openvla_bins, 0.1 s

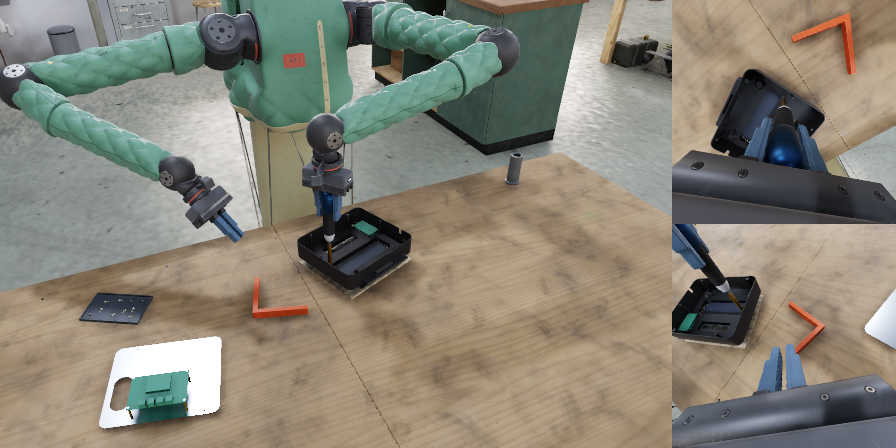R -243 28 1312, 68 73 10, -46 52 -72, 7. L -18 -27 1288, 2 82 57, -89 -25 39, 34. Camera 913, -2 -82 -57

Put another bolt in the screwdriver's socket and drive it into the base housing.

128 128 128 128 128 128 20 128 128 128 128 128 128 0
